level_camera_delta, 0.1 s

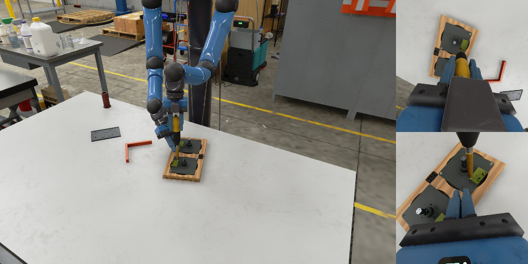R -99 734 969, 46 67 -59, -79 0 -62, 8. L -86 578 908, 0 99 -17, -100 0 -4, 31. Base. Camera 791, 0 55 83, 100 -1 0

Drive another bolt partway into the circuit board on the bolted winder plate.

R500500501500500500501 L500501500500500500469 B500500500
